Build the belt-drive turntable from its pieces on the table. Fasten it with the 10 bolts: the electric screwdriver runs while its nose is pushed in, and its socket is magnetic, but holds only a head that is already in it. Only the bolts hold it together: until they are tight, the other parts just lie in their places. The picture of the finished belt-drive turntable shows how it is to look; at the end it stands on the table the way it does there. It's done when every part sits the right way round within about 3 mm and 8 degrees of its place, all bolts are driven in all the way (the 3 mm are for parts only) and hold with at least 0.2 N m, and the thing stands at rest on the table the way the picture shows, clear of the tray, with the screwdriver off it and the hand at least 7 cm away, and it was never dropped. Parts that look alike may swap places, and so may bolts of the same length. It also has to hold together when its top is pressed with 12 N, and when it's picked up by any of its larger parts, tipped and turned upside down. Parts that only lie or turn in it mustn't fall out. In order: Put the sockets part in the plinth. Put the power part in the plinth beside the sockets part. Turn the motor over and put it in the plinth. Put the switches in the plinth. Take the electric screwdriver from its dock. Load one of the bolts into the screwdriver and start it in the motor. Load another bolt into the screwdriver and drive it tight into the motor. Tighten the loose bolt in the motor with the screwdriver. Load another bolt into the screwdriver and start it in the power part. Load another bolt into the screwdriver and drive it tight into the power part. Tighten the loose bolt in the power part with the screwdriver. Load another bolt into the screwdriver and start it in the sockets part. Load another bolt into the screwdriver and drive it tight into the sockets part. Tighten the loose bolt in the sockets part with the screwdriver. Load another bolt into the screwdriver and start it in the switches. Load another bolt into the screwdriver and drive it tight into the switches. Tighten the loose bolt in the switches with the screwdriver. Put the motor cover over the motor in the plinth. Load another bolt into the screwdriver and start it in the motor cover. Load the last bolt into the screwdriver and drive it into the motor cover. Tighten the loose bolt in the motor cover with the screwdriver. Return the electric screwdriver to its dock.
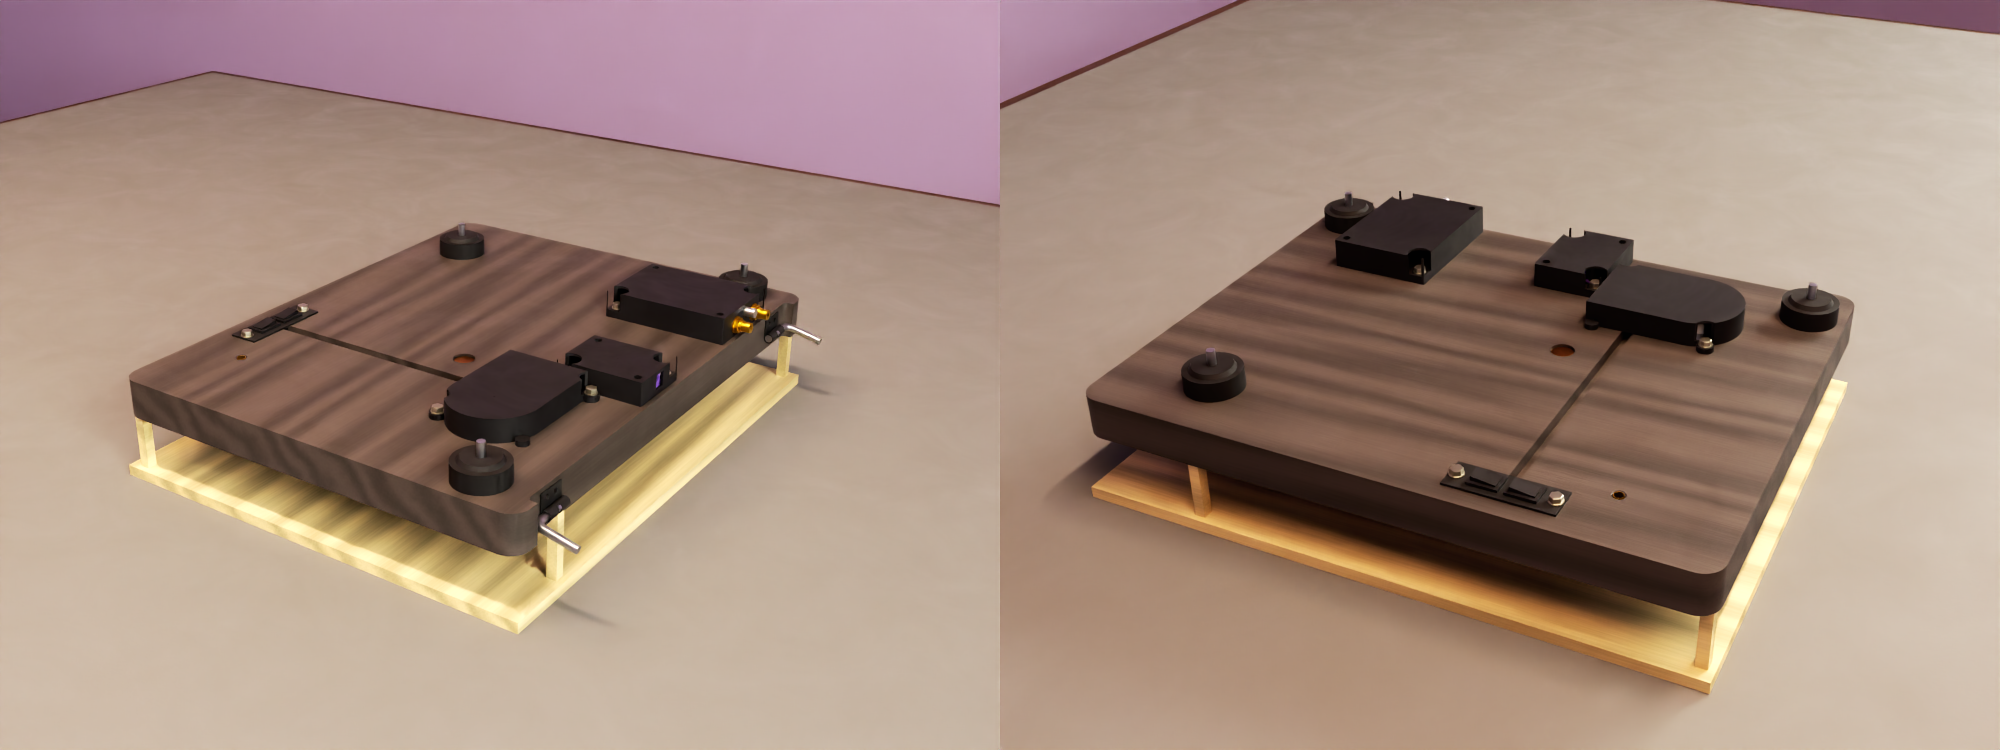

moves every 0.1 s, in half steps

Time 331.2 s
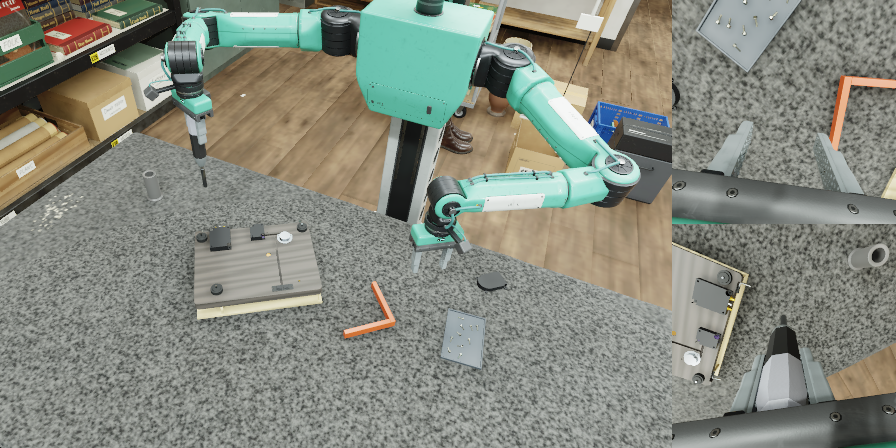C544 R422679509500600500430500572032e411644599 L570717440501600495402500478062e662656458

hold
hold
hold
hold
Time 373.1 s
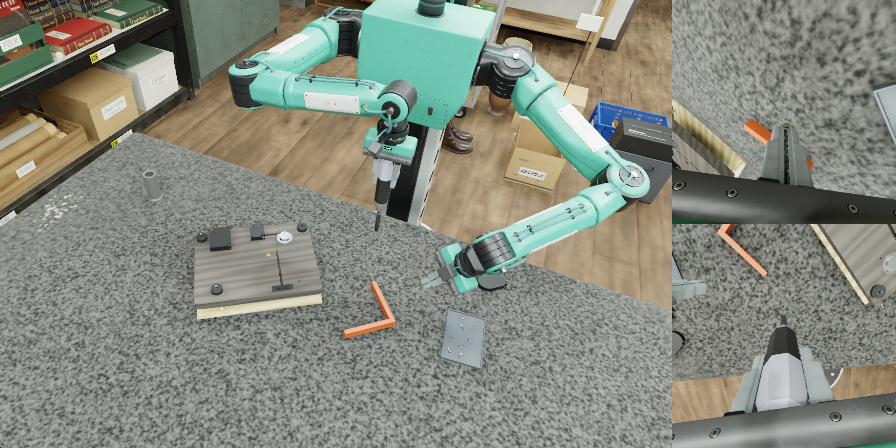C544 R541679473501600501405500532032e459640514 L570732441449583523544549425001e680670471

L470490542548444505500
L470490540550444505500
L470490540554446504500
L470488538556448504500
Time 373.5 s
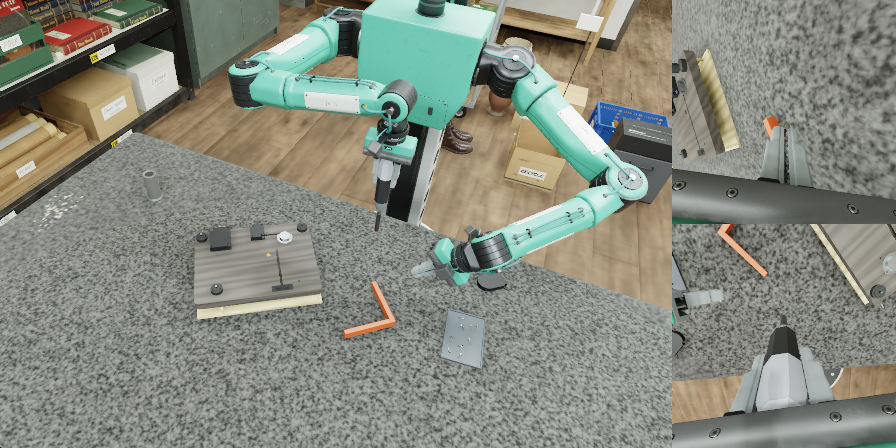C544 R541678473501600501405500532032e459640514 L565731448437572529563569464001e682673473

L470488538558450501500e501510506
L470490538560454501500
L470492538562456500500
L470492540564460500500
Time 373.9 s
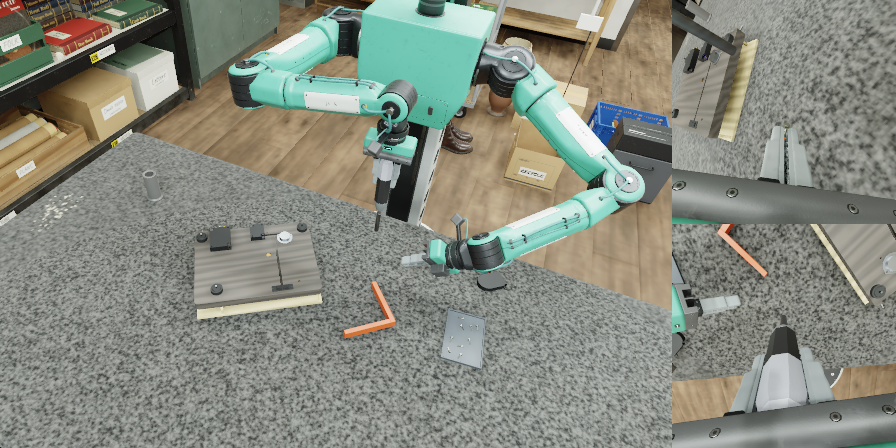C544 R541679473501600501405500532032e459640514 L558729456425556534565572525001e682676475

L470490540563462498500
L470488540565464498500
L470490540567468497500e493520504
L470488538569470497500
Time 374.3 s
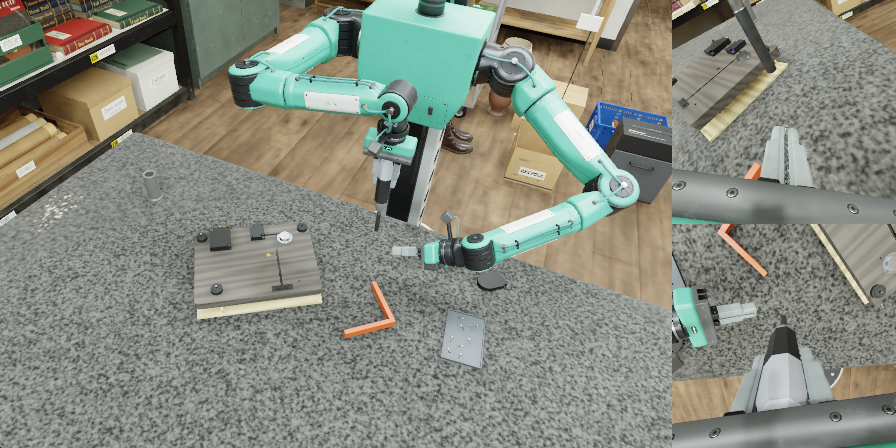C544 R541679473501600501405500532032e459640514 L552727464417540537554547570001e682680476

L472488537571472496500
L473488535565478498500
L474490530555484498500
L473492527541488499500
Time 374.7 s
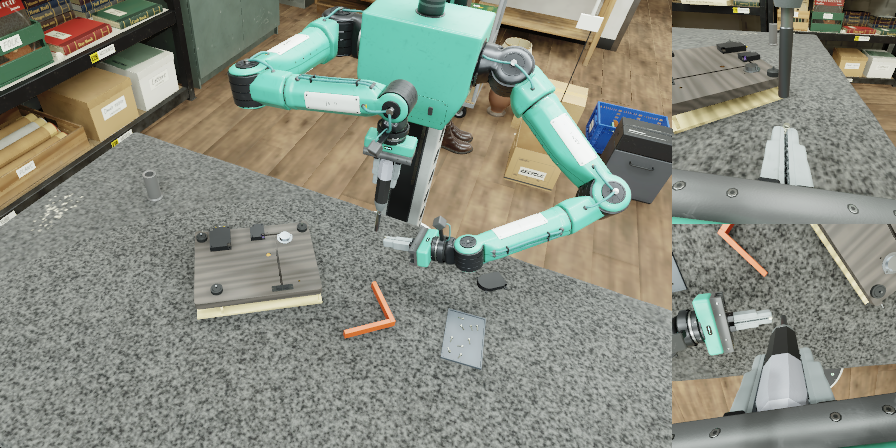C544 R541678473501600501405500532032e459640514 L546725470411525539542509590001e680685478

L473492525528492498500e483526506
L477492517514496499500
L481494515
L486498509502500500500
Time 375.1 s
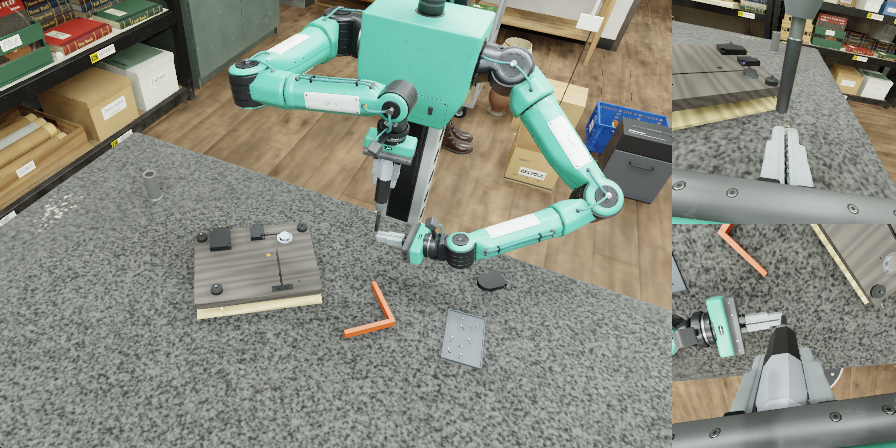C544 R541679473501600501405500532032e459640514 L542725474410522539540500592001e677688479

L489498507
hold
hold
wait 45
L498496502
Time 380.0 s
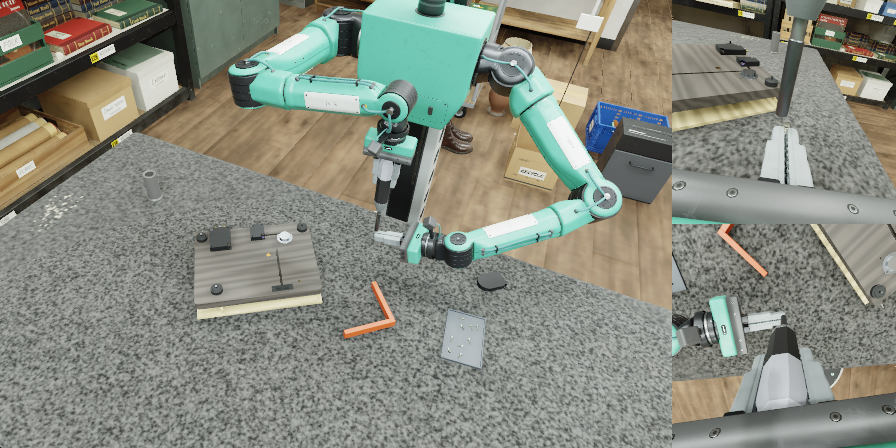C544 R541679473501600501405500532032e459640514 L541725474411522539540499592001e676689478

L497490495
L496488491
L496488493
L498490498
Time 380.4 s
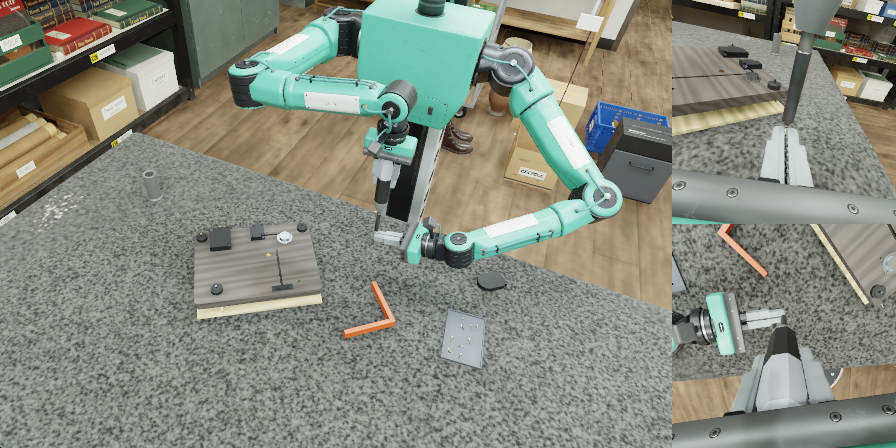C544 R541679473501600501405500532032e459640514 L540723472411522539540499592001e676688477

L498488502
L498488502
L498488502
L497486503
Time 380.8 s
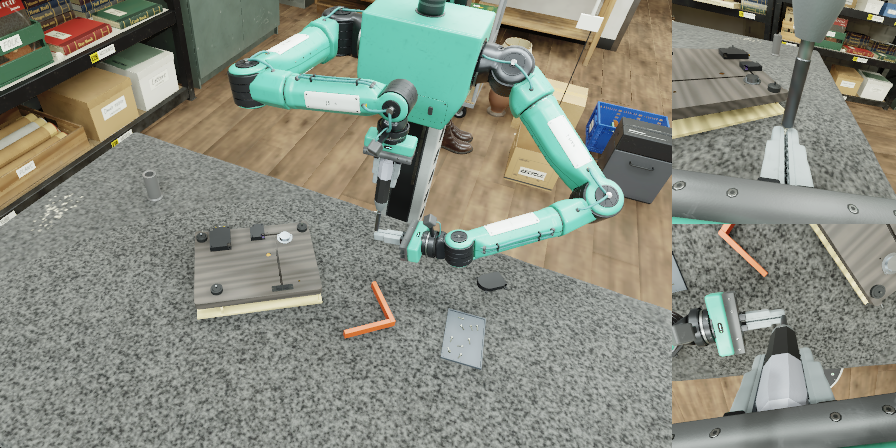C544 R541678473501600500405500532032e459639514 L540721472411522539540499592001e676687477

L497482505
L497482505
hold
L498492502
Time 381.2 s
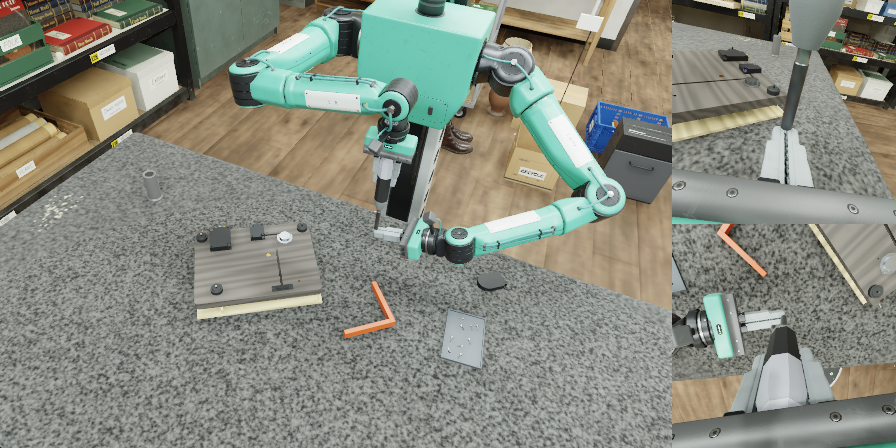C544 R540678473500600501405500532032e459639514 L540719472411522539540499592001e676686476

L500500502
L502504502
hold
L500500502
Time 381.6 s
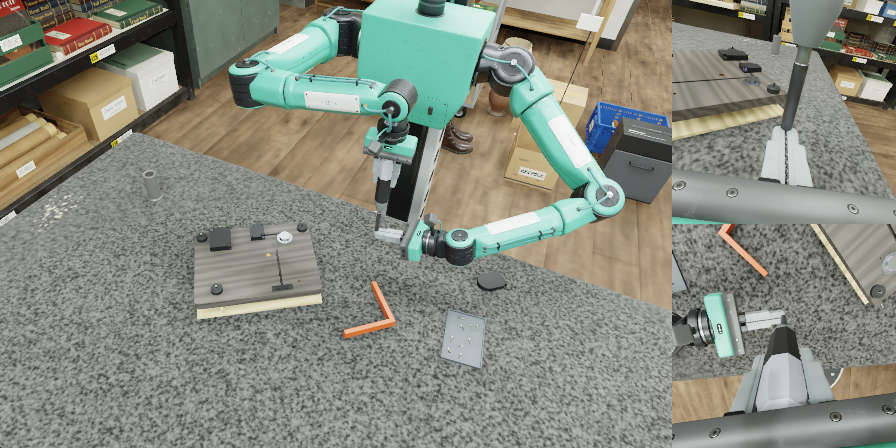C544 R541678473501600500405501532032e459639514 L540720472411522539540499592001e676687477

hold
hold
hold
hold
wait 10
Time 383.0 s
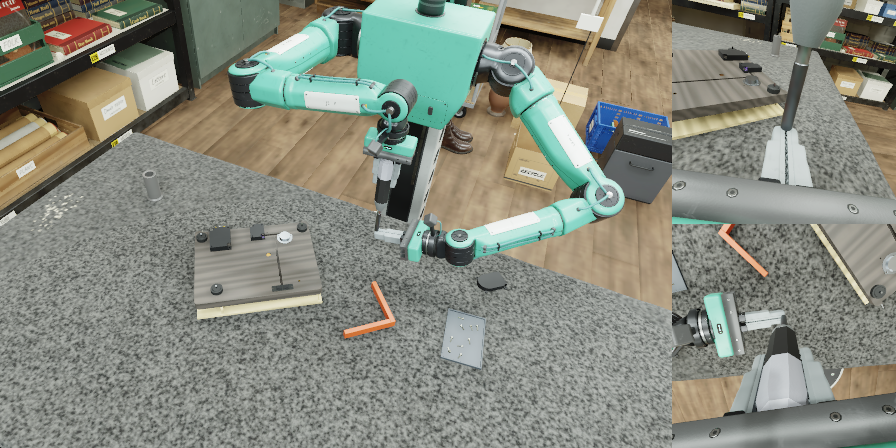C544 R541678473501600500405501532032e459639514 L540721472411522539540499592001e676687477

hold
hold
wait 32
L498498502500500500514
L498498502500500500509
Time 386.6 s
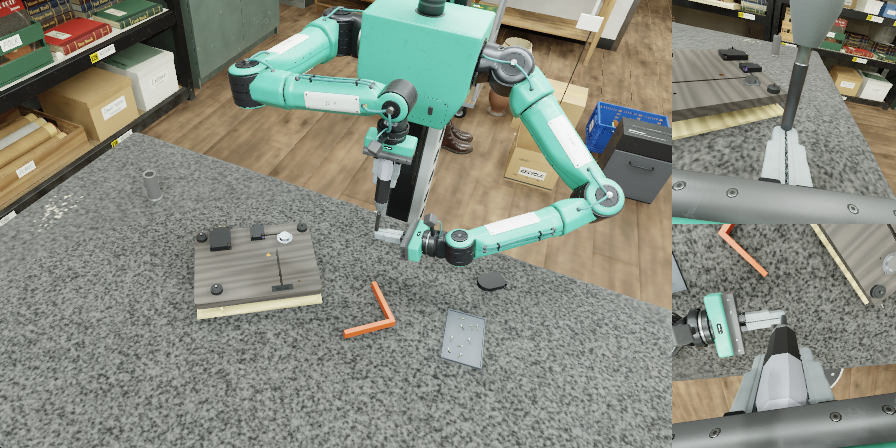C544 R541678473501600500405501532032e459639514 L540721472411522539540499592001e676687477

hold
L499498504500500500497
hold
L498498502500500500506
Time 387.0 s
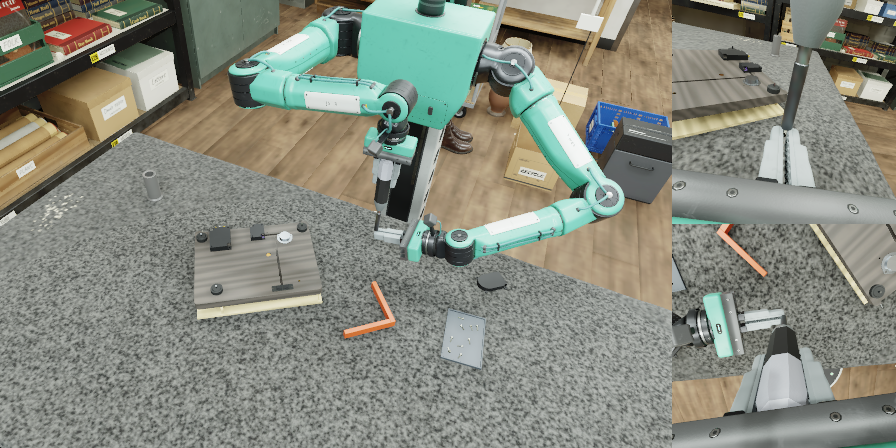C544 R541678473500600501405500532032e459639514 L540721472411522539540499592003e676687477

hold
hold
hold
hold
L504498501
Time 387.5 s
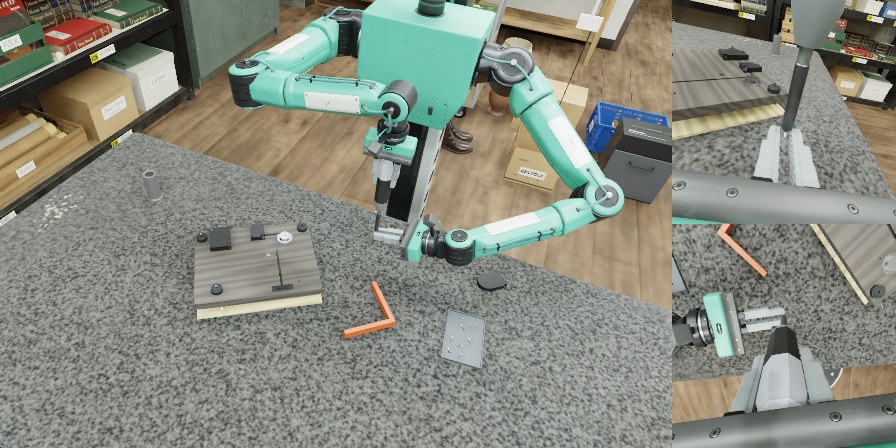C544 R541678473500600501405500532032e459639514 L540721472411522539540499592009e676687477

L518496496
L534498486496500499500
L553502470488502491500
R495496503 L565510452477504481500
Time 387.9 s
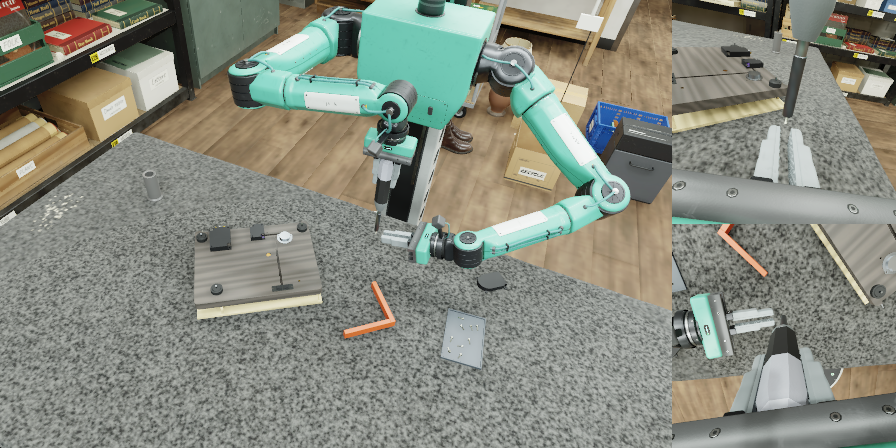C544 R541679473501600501405500532032e459640514 L547721469411525539540502591009e681684478

R479498505 L569518435464508467500
R455502508 L570526427455512457500e509420469
R425506511 L570528421452514451500
R403508514 L574530422452516449503
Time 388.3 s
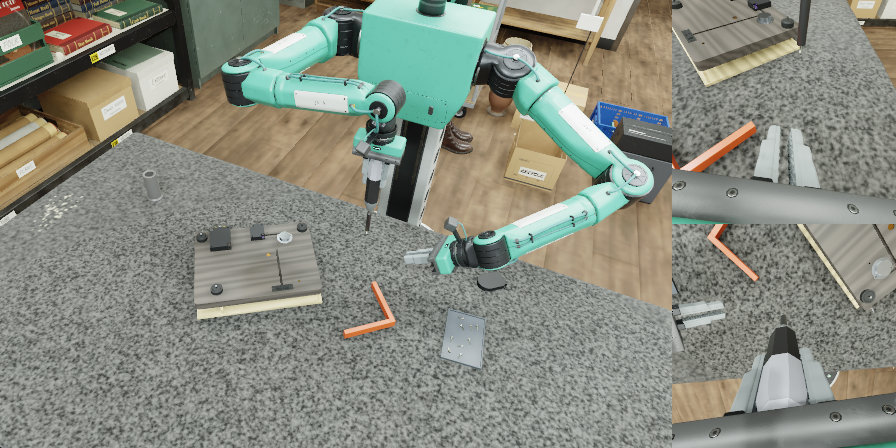C544 R535679473501600500405500532032e452641519 L560725456423554534548514587009e684668473

R392512514 L576530421453520447503
R390512513 L578528421455522447496
R390514513 L580526418459524446500
R389514515 L582526418461526445500e467470471
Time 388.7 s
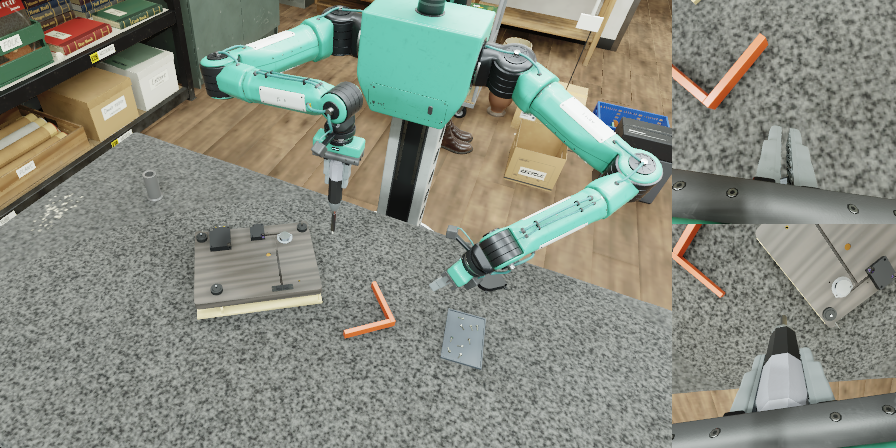C544 R509683476501600500405501532032e437644532 L579733436458589518568518571006e682660469

R387514517 L580522420465528444500
R389512517 L574522428470526447500
R403510516e459500563 L554528447478520458500
R421506512 L535534465485514471500
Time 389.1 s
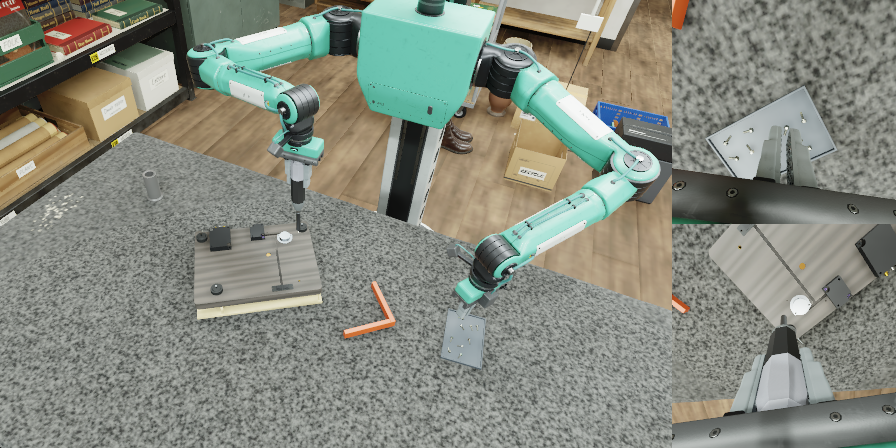C544 R487687479501600500405501532032e426646547 L594738421494600501583504555006e675656464

R443502509500500502500 L519534483492508483500
R461502509 L509530494
R475500508 L504522499500502498500
R483500506 L500514502
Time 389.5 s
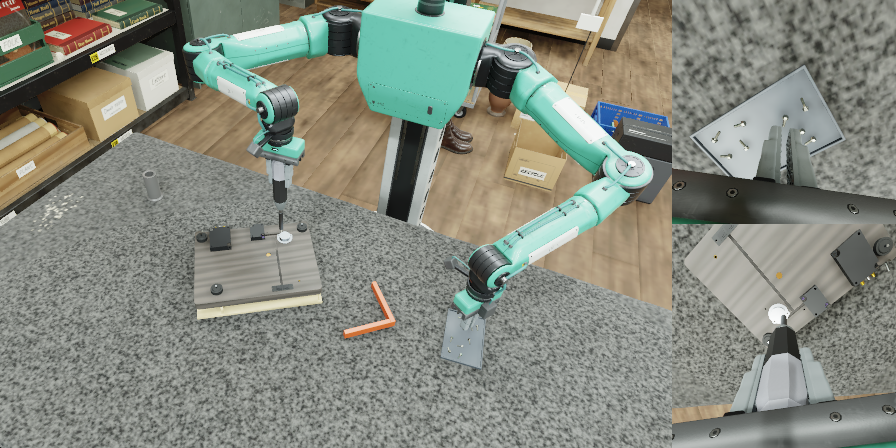C544 R477688480500600501405500532032e423646554 L597744418501600498586500552006e672658463

R489498505 L498508502
R493498504 L498506502
hold
L500500502
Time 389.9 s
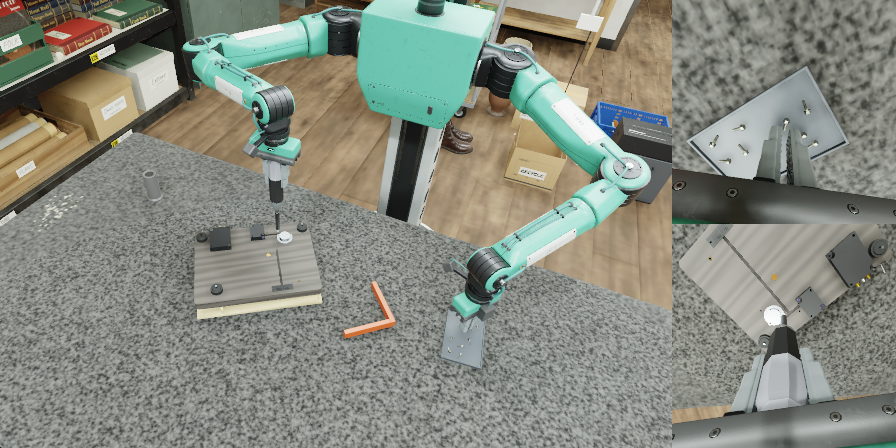C544 R475689480500600501405500532032e422646555 L597746418502600498586499551006e672659463

hold
hold
hold
hold
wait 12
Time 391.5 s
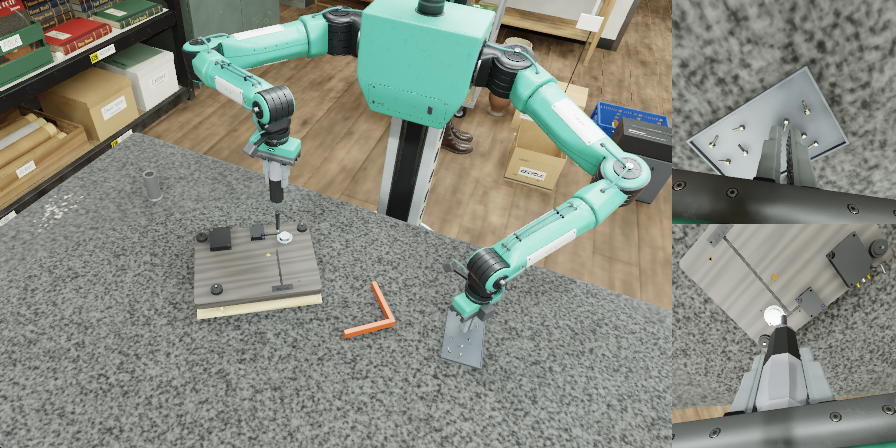C544 R475689480500600501405500532032e422646555 L597746418502600498586500551006e672659463

hold
hold
hold
hold
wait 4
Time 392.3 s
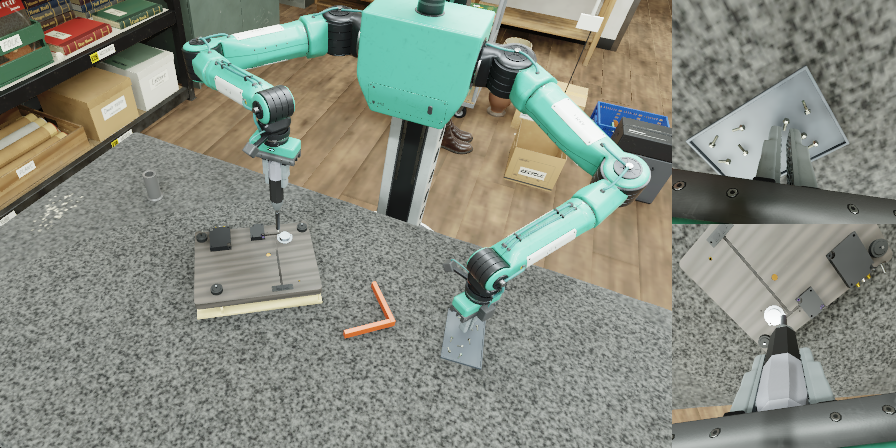C544 R475689480500600501405500532032e422646555 L597746418502600498586500551006e672659463

hold
hold
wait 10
L500502502500502500500e493496495
L500506502
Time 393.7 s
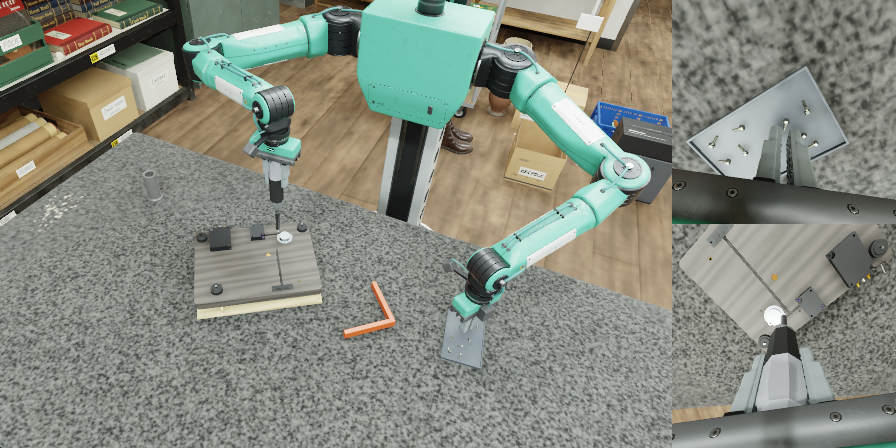C544 R475689480500600501405500532032e422646555 L597746418501600498586500551006e671659462

L500506502
L500506502
L500508502
L500508502
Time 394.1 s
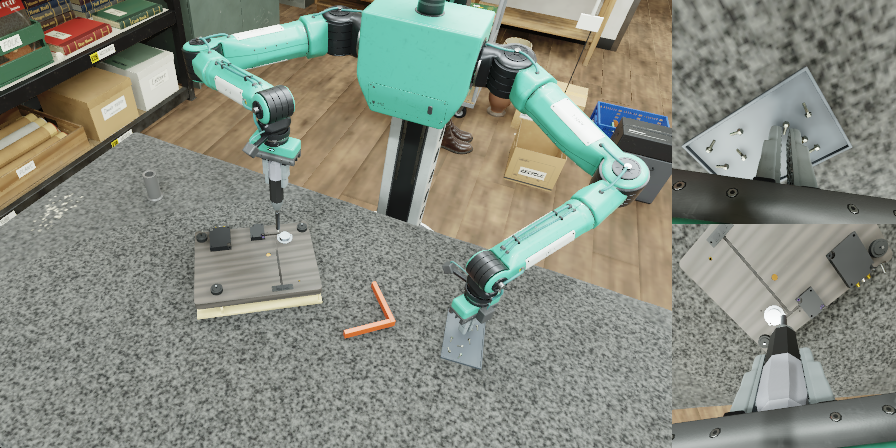C544 R475689480500600501405500532032e422646555 L597748418501600498586500551006e671659462

hold
L500498502
hold
hold
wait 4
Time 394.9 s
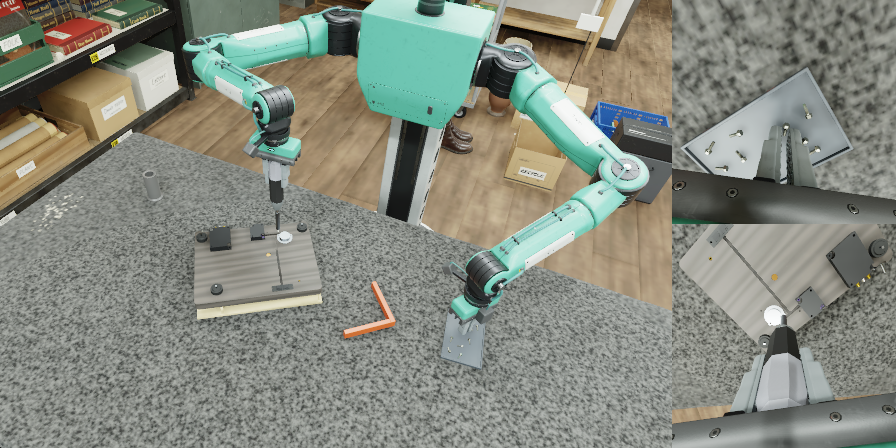C544 R475689480500600501405500532032e422646555 L597749418502600499586499551006e671659462

hold
hold
hold
hold
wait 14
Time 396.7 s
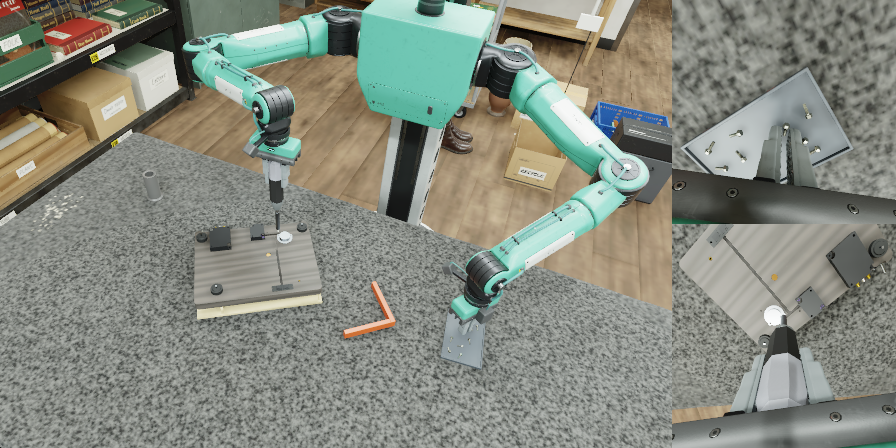C544 R475689480500600501405500532032e422646555 L597749418501600499586499551006e671659462

hold
hold
hold
hold
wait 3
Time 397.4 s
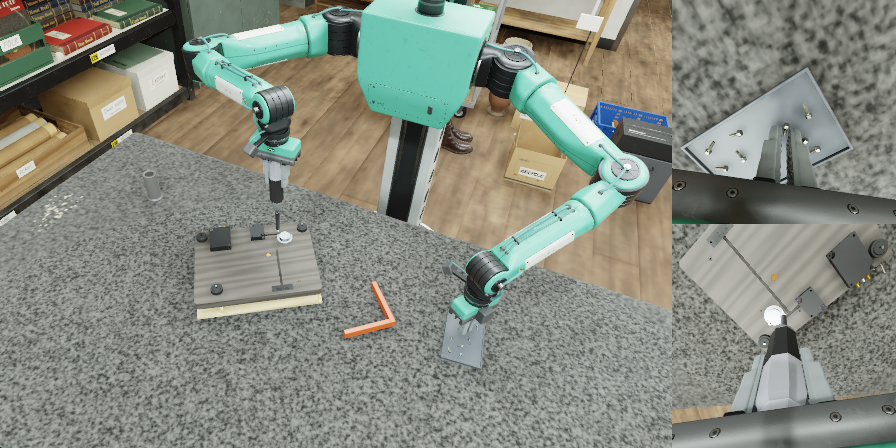C544 R475689480500600501405500532032e422646555 L597749418501600499586499551006e671659462

hold
hold
hold
hold
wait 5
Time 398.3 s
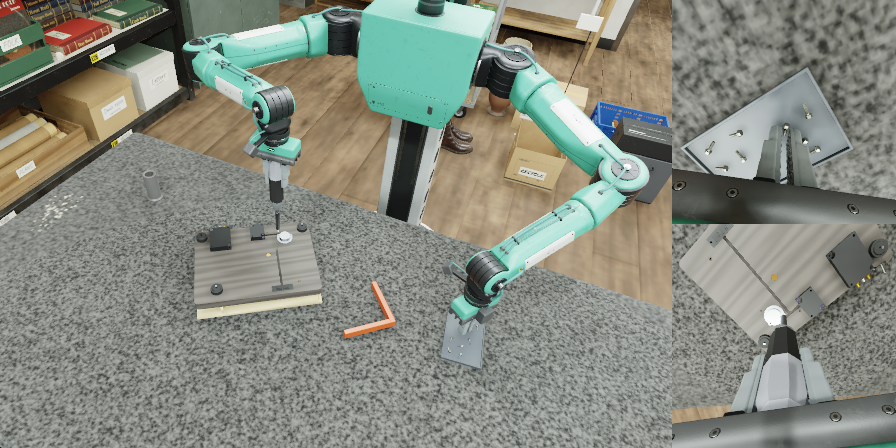C544 R475689480500600501405500532032e422646555 L597749418501600499586499551006e671659462

hold
hold
hold
hold
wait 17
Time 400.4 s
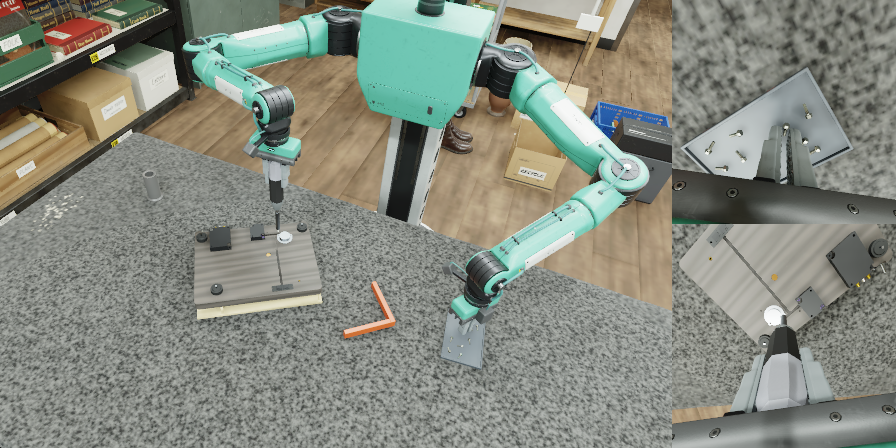C544 R475689480500600501405500532032e422646555 L597749418501600499586499551006e671659462

hold
hold
hold
hold
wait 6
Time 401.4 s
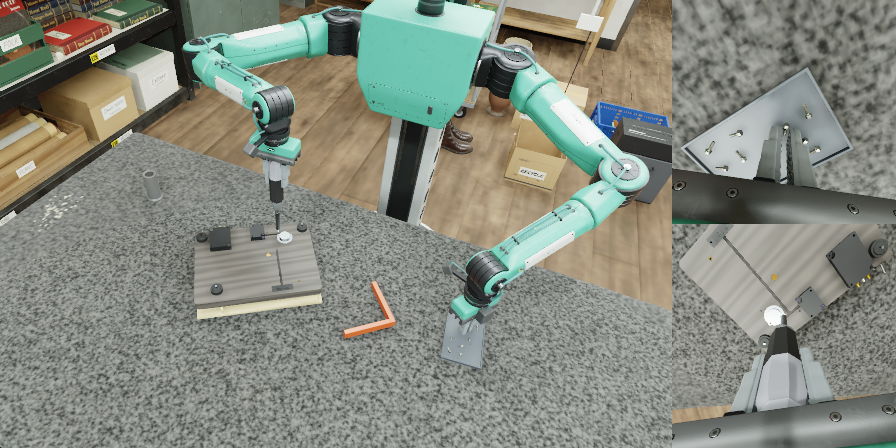C544 R475689480500600501405500532032e422646555 L597749418501600499586499551006e671659462

hold
hold
hold
hold
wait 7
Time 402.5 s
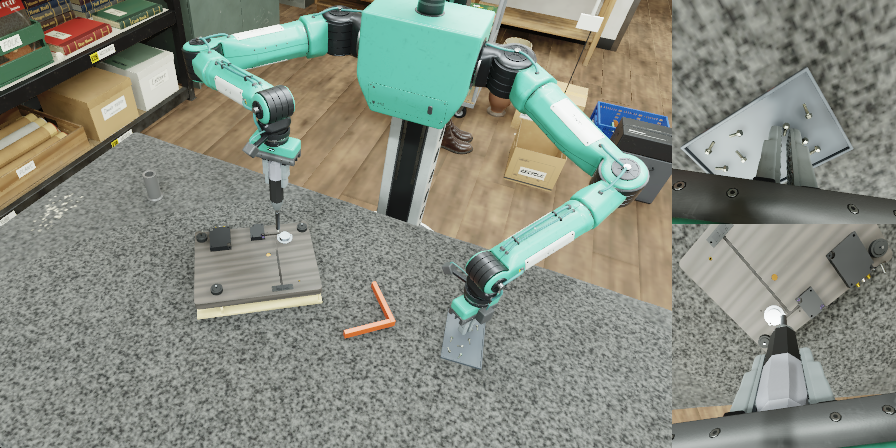C544 R475689480500600501405500532032e422646555 L597749418501600499586499551006e671659462

hold
hold
hold
hold
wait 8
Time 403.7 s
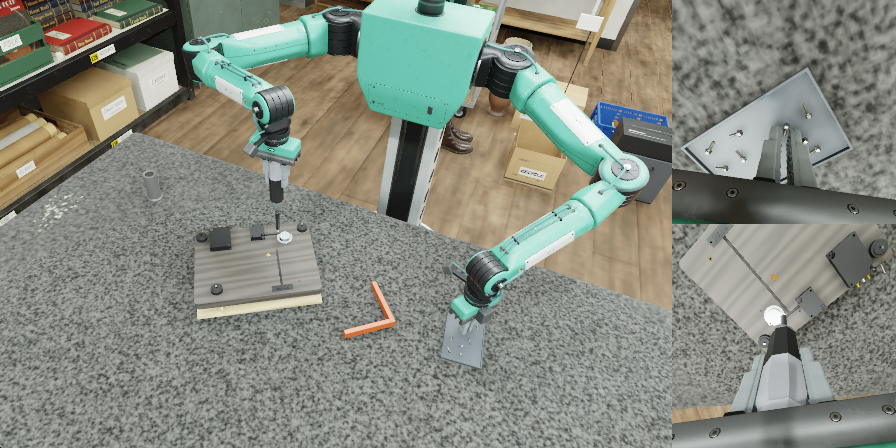C544 R475689480500600501405500532032e422646555 L597749418501600499586499551006e671659462

hold
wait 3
R503498503
R503502503
R503506503
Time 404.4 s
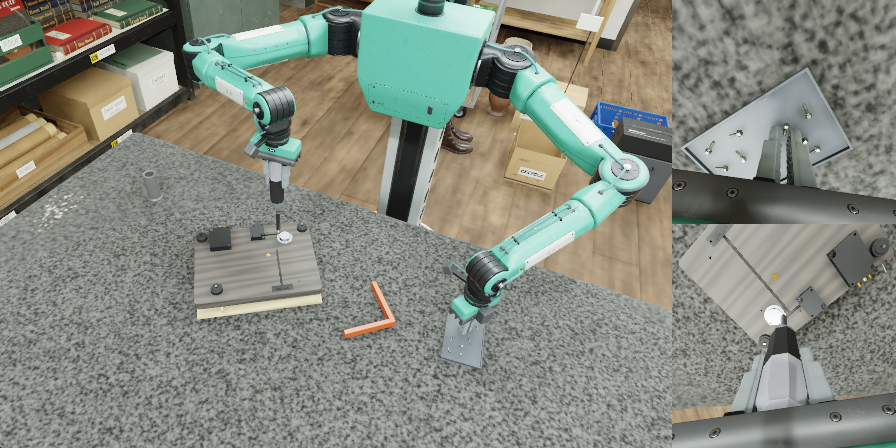C544 R476689480500600501405500532032e422646555 L597749418501600499586499551007e671659462

R503508503
R503508503
R500506502
R500502502
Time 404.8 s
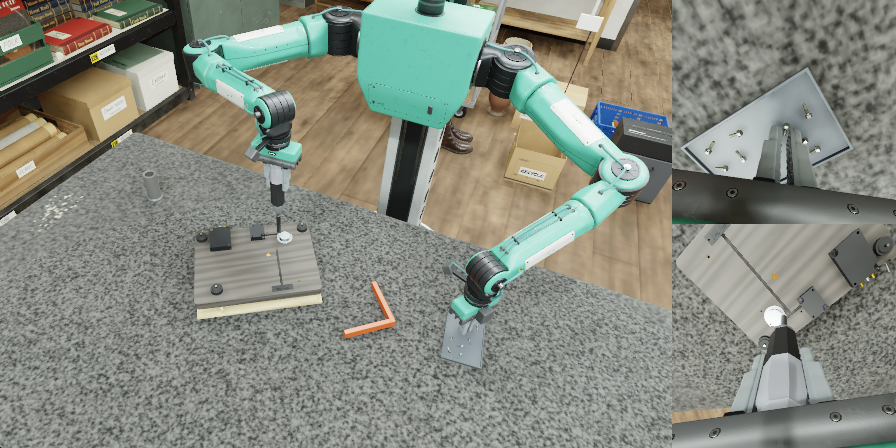C544 R476692480500600501405500532032e422647555 L597749418501600499586499551007e671659462

R500500502
R500500502
R500500502
hold
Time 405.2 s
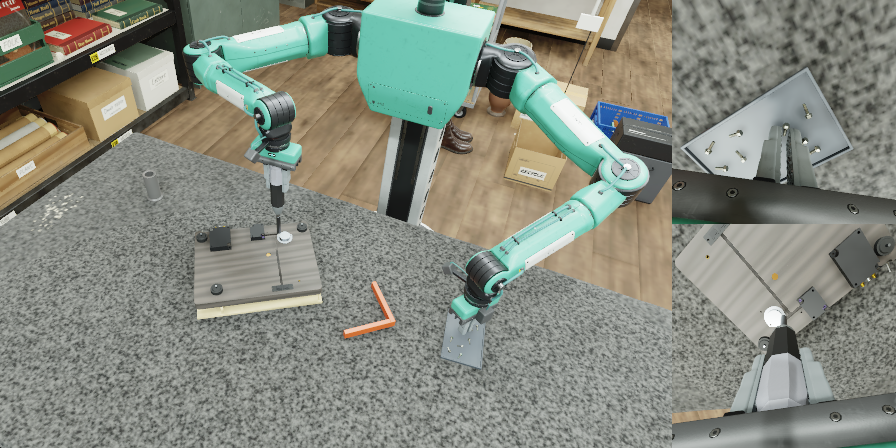C544 R476692480500600501405500532032e422648555 L597749418501600498586499551006e671659462

R500496502
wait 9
R499494504
hold
hold
